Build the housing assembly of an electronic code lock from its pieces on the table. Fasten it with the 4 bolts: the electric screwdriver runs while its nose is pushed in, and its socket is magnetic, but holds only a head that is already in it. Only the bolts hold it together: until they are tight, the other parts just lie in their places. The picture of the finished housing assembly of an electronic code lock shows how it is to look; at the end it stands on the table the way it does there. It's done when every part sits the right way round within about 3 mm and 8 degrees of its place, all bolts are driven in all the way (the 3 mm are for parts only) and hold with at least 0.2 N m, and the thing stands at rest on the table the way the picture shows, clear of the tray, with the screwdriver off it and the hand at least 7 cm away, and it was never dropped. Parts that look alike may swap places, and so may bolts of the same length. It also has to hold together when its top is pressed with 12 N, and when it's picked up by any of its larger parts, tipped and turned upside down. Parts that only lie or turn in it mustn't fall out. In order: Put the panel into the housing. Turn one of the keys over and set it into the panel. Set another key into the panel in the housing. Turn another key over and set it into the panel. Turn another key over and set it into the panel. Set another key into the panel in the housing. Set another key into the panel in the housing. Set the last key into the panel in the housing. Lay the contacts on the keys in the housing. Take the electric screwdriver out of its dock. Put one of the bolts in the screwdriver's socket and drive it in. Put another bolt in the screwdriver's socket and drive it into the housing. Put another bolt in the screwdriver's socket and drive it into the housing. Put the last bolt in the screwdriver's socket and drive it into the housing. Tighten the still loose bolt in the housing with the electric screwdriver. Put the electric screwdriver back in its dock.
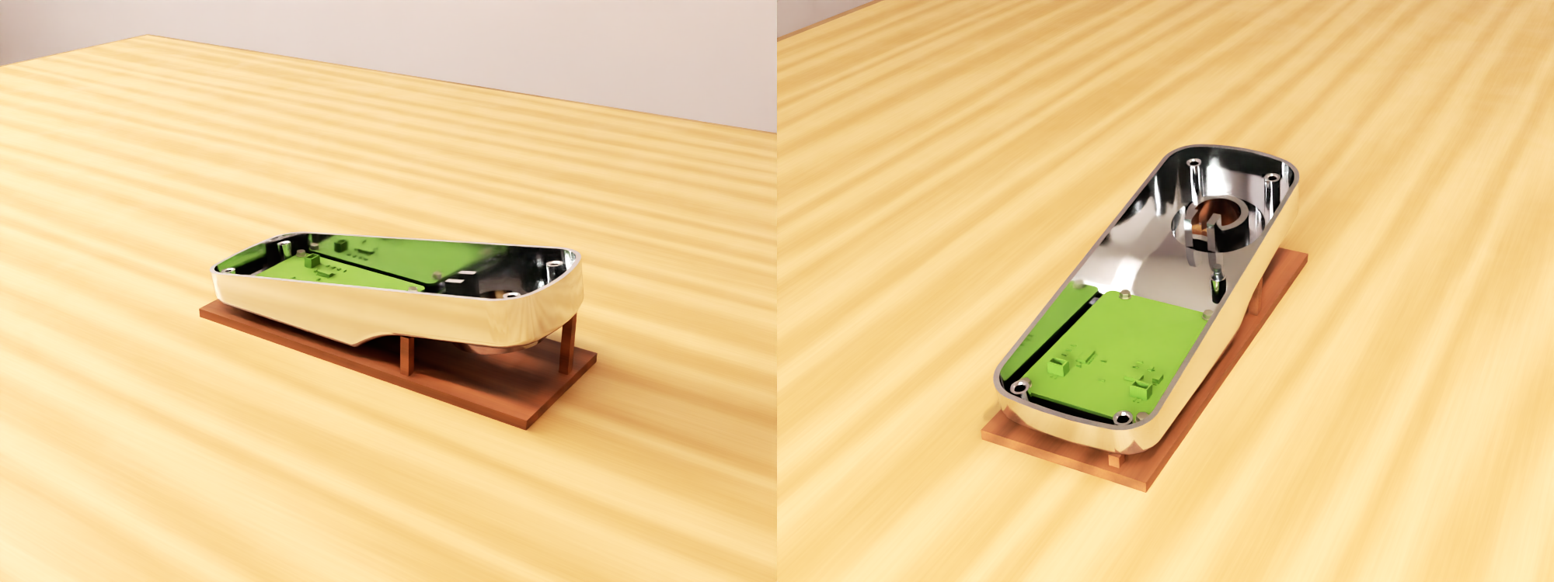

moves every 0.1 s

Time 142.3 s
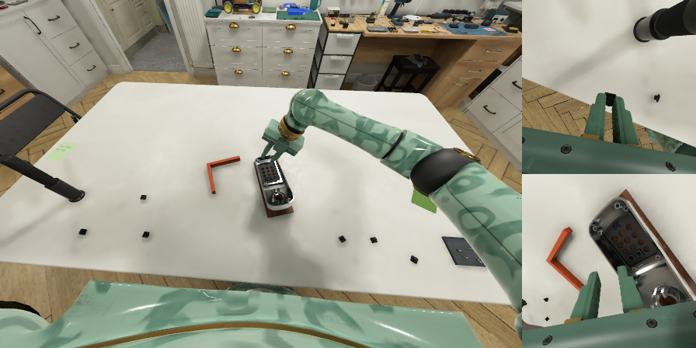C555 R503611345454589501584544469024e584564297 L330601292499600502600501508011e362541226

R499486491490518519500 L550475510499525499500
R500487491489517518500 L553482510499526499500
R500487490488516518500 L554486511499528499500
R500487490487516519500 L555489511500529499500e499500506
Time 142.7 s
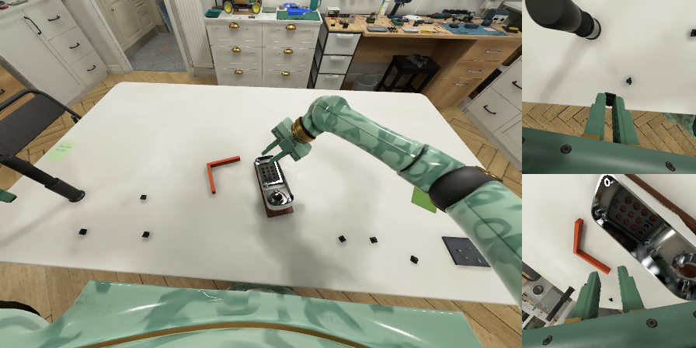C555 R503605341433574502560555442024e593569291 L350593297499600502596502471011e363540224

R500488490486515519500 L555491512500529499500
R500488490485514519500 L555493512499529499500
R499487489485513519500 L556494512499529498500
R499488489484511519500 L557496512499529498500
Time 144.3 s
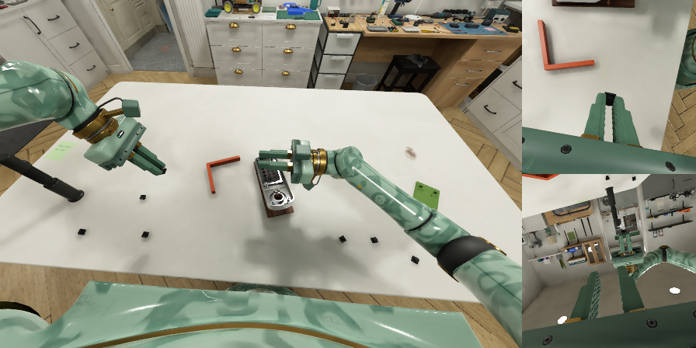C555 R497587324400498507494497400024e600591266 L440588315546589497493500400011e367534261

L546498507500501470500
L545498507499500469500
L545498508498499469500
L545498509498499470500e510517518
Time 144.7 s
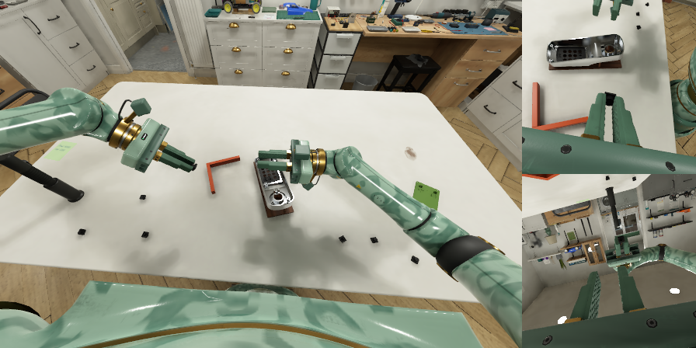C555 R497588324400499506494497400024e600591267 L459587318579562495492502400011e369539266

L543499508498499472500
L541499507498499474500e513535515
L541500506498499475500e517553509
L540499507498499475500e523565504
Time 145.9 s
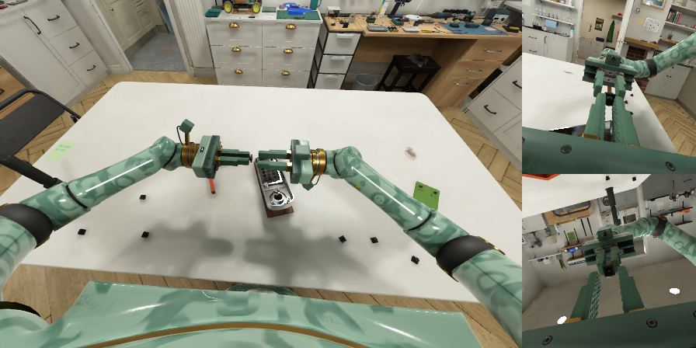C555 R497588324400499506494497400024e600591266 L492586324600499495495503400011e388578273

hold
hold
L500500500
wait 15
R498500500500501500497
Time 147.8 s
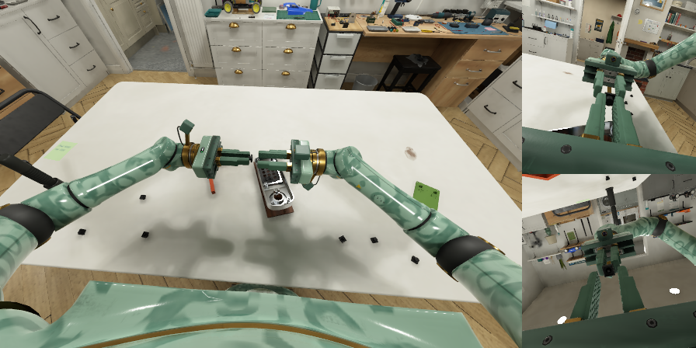C555 R497588324400499506494497400024e600591266 L492586324600498495495503400011e388578273

R494499500
R490499500500501500500
R491499501500501500500
R493500501
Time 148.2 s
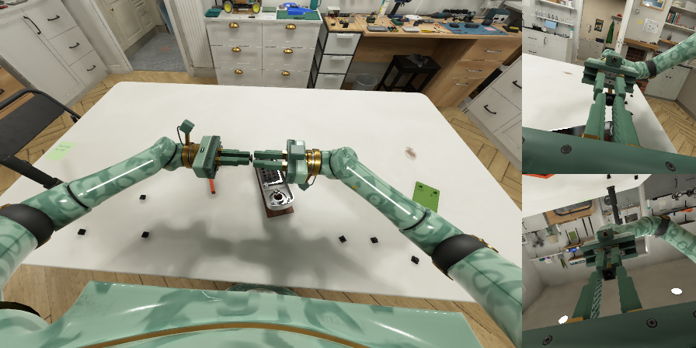C555 R494587324400499508492497400021e598591267 L492586324600498495495503400011e388578273

hold
R498499499
hold
hold
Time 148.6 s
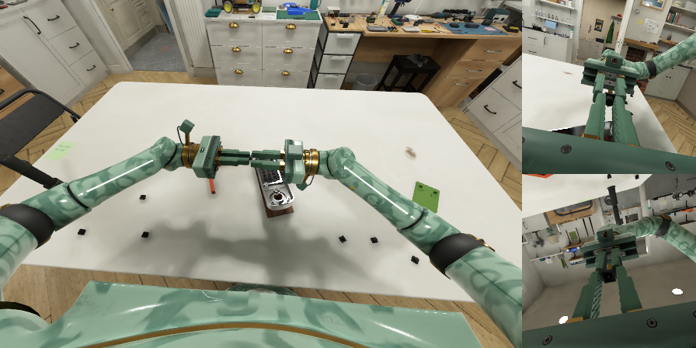C555 R493587324400499508492497400021e597592268 L492586324600498495495503400011e388578273

R500500500500500500490
hold
hold
hold
R500499499500500500495
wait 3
R500500500
hold
hold
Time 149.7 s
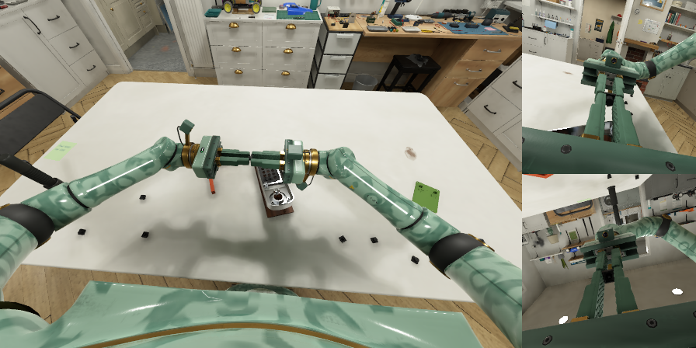C555 R493588324400499508492497400015e597592268 L492586324600498495495503400011e388578273

hold
L500499499500500500514
hold
hold
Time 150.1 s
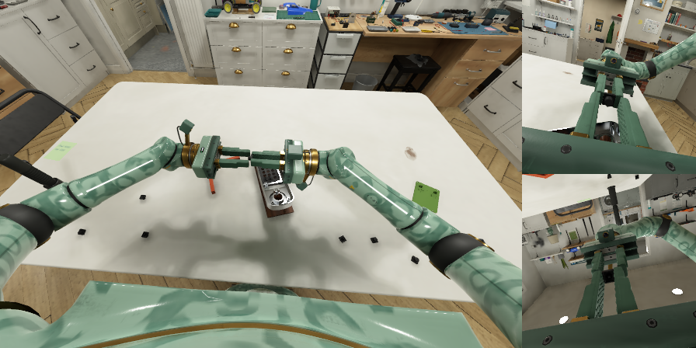C555 R493588324400499508492497400015e597592268 L492586324600498495495503400025e388578273

L497500500
L492500500e498503494
L488500500
L488499500e496503492
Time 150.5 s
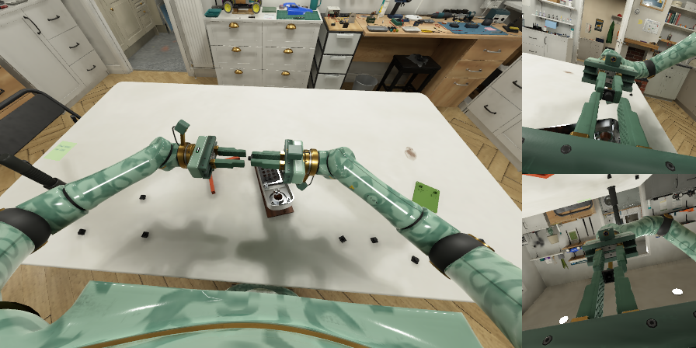C555 R493588324400499508492497400015e597592268 L489586324600498495495503400025e387579272

L491499500
hold
L499499499
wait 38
L499500500
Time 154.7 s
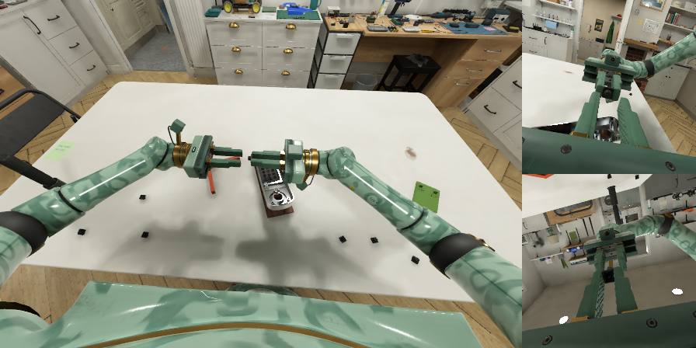C555 R493587324400499508492497400015e597592268 L487586324600498495495503400025e386579270

R500501504501500497500 L493500498500500502500e497500495
R501504509501500493500 L484501495500500504500
R503508517502500485500 L470504491501500508500e484494481
R504512524502499477500 L458507488501500511500e479490474
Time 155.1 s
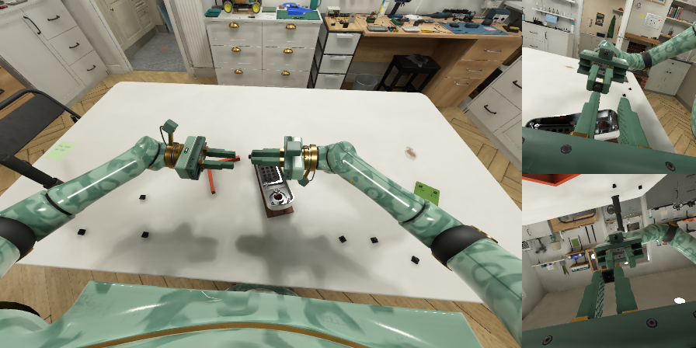C555 R493589328401509508492500400015e598587272 L480586322600504495495503400025e382578266

R506514527503499472500 L450509486501500515500e475484471
R508514525503498470500 L447509485501501518500
R510515522503498470500e496455534 L446509483502501520500
R510516521502498470500 L445509482502501520500
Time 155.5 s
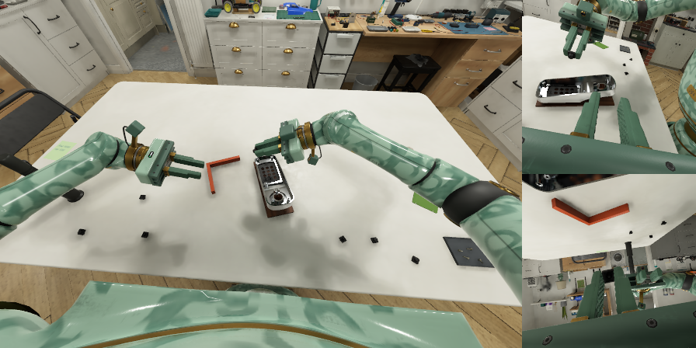C555 R496595338412547507496507400015e598570287 L459591316596528496494503400025e371566255

R510518519502497471500 L445510482501500521500
R509519517502496471500 L444511483501501522500
R508521515502496471500 L444511483501501523500
R509523512501496470500 L443512483502501524500
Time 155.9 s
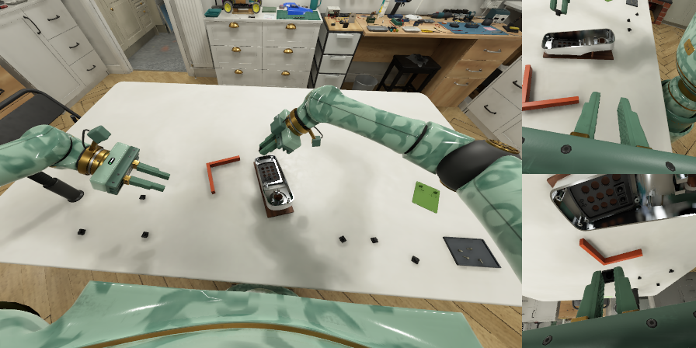C555 R500604346438578505505510401015e589557298 L436595308583556496493503400025e363543246

R509525509500495470500 L441512484502500524500
R509527507500495471500 L440512484501500524500e502448488
R508530506500494471500 L440512484501500524500
R507531504499494472500 L441512484502501524500
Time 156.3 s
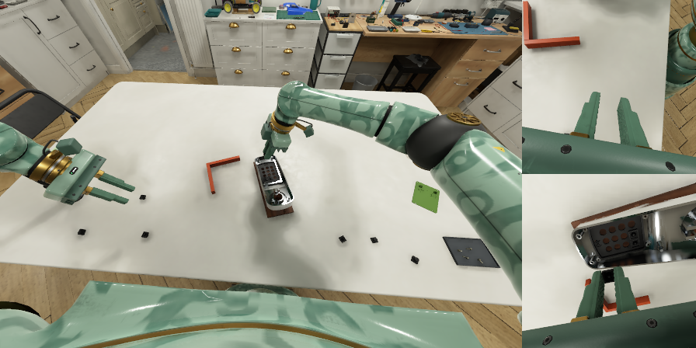C555 R504615350475597502516506401015e572550304 L412601302559581498493502400025e363520241

R505529502499496478500 L442514483501501523500
R502527500500497486500 L443515483501500523500
R500522499500498493500 L444516484501500522500
R499515498 L445516485502500521500
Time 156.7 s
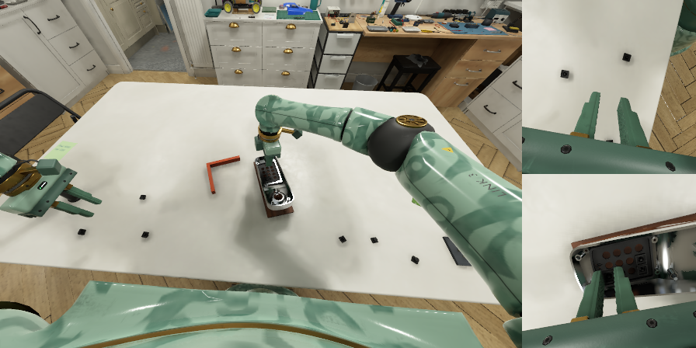C555 R506625351498600501522501402015e557553304 L388608295531595498492501400025e366509239

R499509499 L447519485502500519500
R500505499 L451521486501500517500
R500502500 L462522490501500513500e500502508
L474522493501500509500
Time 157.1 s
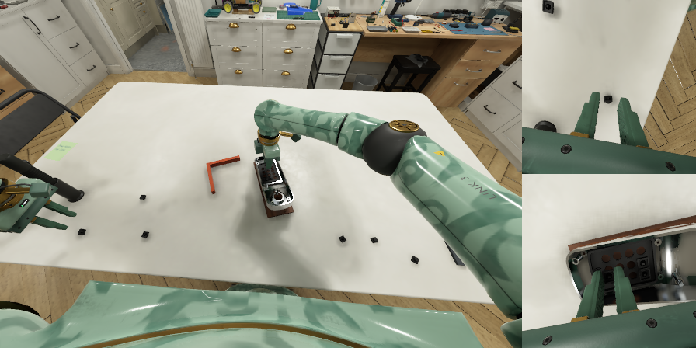C555 R506628351498600501522501402015e557555304 L369616289508600500492501400025e367507239

L486519496500500506500
L494514498500500504500
L498508499
L499505499
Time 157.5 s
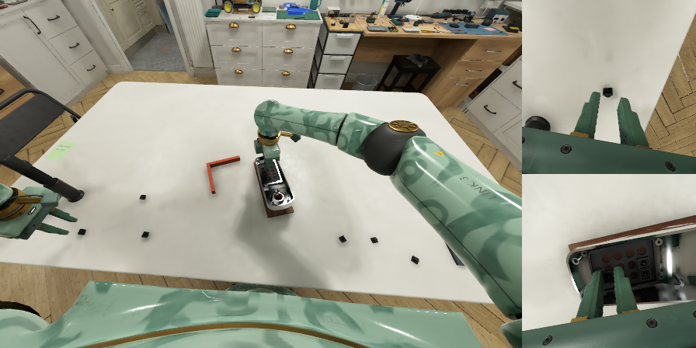C555 R505628351498600501522501402015e556555304 L365623288502600500491500400025e366511241

L500503499500500501500
hold
hold
hold
L500499500
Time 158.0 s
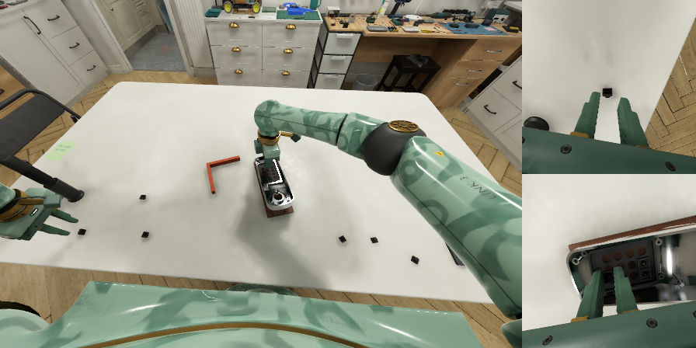C555 R506628351498600501522501402015e556555304 L364623288502600500491500400025e366511242

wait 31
R500501499
R500503499
R500505499
R501505500
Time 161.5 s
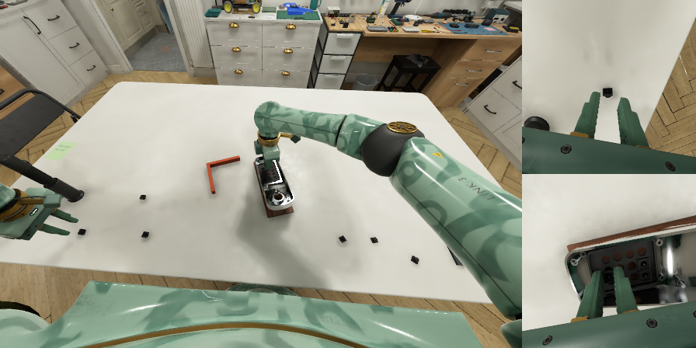C555 R505629351498600501522501402015e556555303 L364623288502600500491500400025e366511242

R501503500
R501502500
hold
R500502500
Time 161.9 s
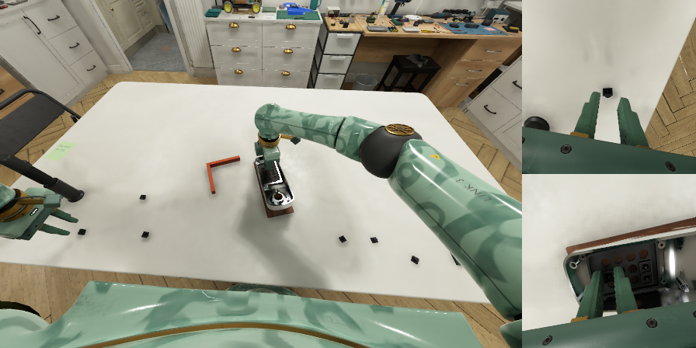C555 R506631351498600501522501402015e556556303 L364623288502600500491500400025e366511242

hold
R500502499
R500502499
R500502499
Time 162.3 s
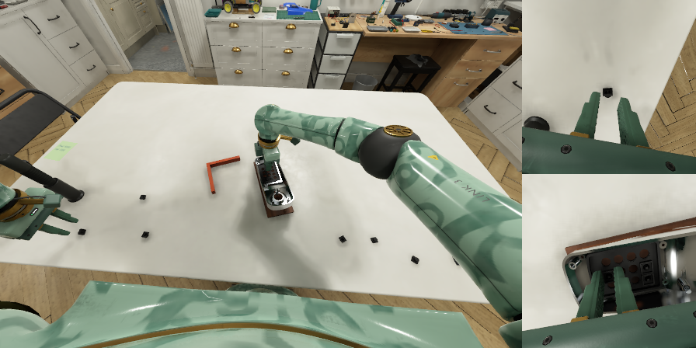C555 R506632351498600501522501402015e556557303 L364623288502600500491500400025e366511242

R500501499
R500501499
hold
hold
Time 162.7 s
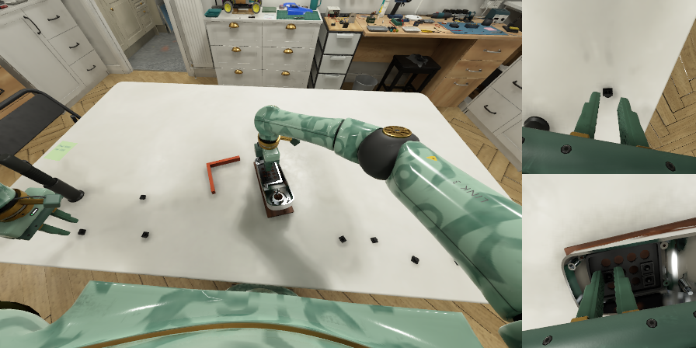C555 R506632351498600501522502402015e555557303 L364623288502600500491500400025e366511242

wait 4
R500499500500500500514
R500499500500500500505
hold
hold
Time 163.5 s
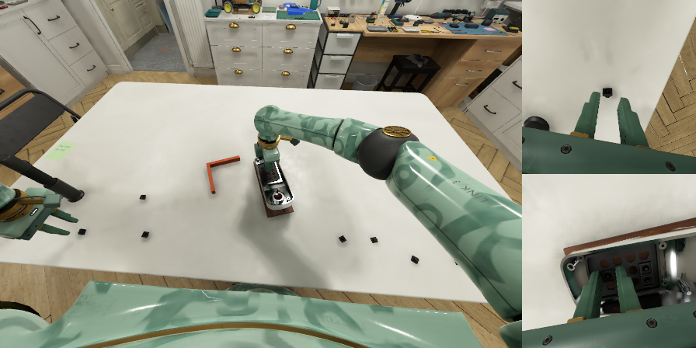C555 R505632351498600501522501402020e555557303 L364623288502600500491500400025e366511242

hold
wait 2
R500496499
R500491499
R501487500
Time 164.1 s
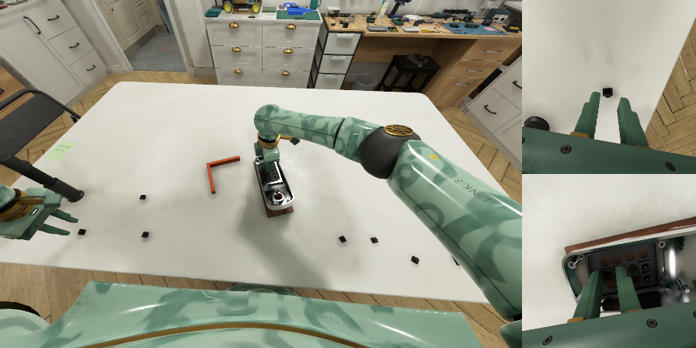C555 R505631351498600501522502402020e556556303 L364623288502600500491500400025e366511242

R501488500
R501493500
R500497499
Re500496501
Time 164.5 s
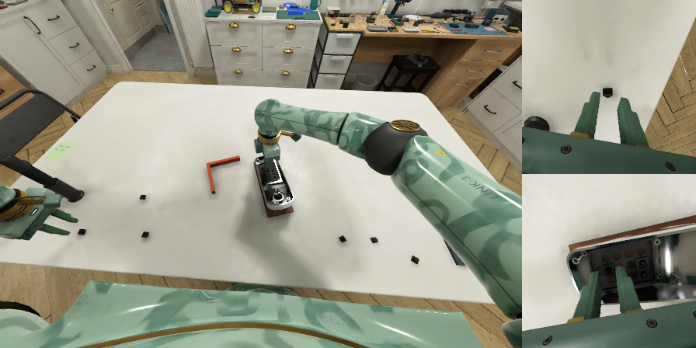C555 R506627351498600501522502402020e557554304 L364623288502600500491500400025e366511242

hold
R500499500
hold
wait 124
L501500499500500501504
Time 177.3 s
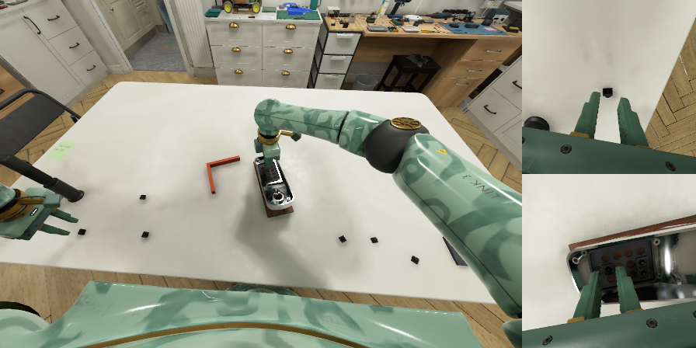C555 R506627351498600501522501402020e557553304 L364623288502600500491500400025e366511242

L502503499499497506500
L503506500498494512500
L504509501497492518500
L504509501497491522500
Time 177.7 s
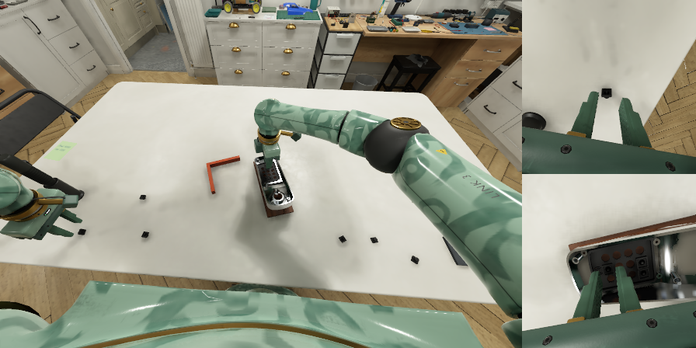C555 R505627351498600501522502402020e557553304 L365626288487599496499496400029e366513246

L502509501498490525500
L500509501499490525503
L496511501501490524500
L493512499501491523496
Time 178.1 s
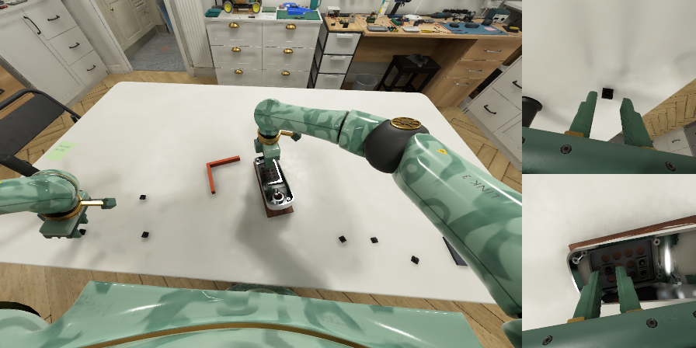C555 R505627351498600501522502402020e557553304 L365630289455589490514496401032e363534246

L492512498501495515500
L493511497
L494508498500500502500
L497505498
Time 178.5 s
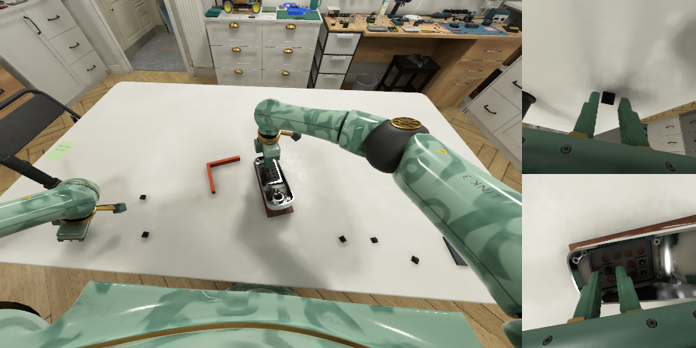C555 R506627351498600501522502402020e557553304 L362635288444582488519499402026e363551240

L498502499
L499501499
hold
L501500500500500500485
